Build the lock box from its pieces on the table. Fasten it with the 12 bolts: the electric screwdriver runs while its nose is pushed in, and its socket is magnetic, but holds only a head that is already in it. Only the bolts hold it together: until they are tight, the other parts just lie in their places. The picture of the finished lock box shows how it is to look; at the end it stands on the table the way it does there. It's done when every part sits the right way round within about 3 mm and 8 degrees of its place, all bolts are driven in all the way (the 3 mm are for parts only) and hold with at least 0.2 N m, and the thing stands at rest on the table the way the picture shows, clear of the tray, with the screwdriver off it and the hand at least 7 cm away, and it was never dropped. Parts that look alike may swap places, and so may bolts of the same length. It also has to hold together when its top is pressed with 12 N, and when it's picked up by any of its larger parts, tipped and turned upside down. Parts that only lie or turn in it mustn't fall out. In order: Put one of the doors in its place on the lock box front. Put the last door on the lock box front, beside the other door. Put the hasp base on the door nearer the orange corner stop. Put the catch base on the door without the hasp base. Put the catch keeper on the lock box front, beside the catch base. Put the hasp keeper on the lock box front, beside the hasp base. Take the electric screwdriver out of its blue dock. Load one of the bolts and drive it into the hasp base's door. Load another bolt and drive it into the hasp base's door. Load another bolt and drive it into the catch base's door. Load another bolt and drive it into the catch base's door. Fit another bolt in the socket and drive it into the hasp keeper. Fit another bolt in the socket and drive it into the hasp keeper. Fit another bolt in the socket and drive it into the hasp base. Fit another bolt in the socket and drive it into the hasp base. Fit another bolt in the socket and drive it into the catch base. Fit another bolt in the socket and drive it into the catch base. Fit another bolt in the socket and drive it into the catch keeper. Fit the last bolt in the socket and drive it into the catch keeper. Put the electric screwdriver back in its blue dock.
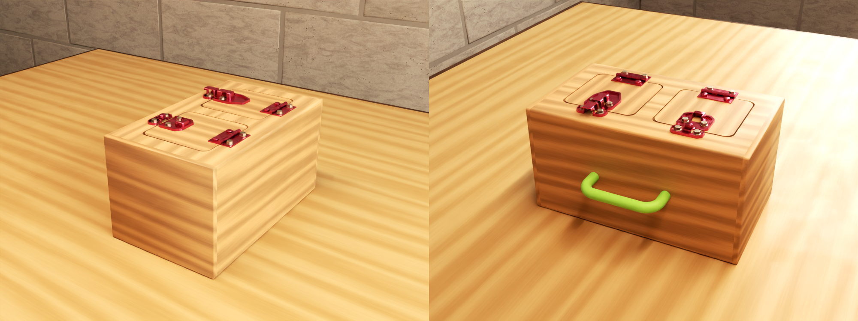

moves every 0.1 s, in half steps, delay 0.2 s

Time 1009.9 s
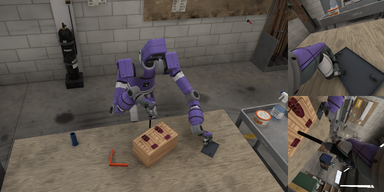C540 R521754493510532406599506512000t565596578i521530573m506527562r489524558e458795551 L639848520519596480423502436001t518465605i519441606m507456571r490459563e607785586

Li500502501m500500497r500500497
Lt500498500i500502500m500500497
L500502500m500500497r500499498
Lt500498500i500502500m500499498
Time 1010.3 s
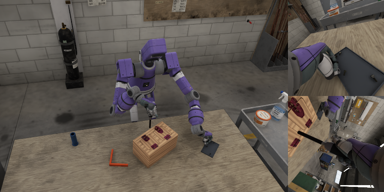C540 R521754493510532406599506512000t565596578i521530573m506527562r489524558e458795551 L639848520519596480423502436000t518463605i519443606m507456567r490459559e607785586

Li500502500r500499499
Lr500499499
L500502500t499498499i500502500m500500499
hold
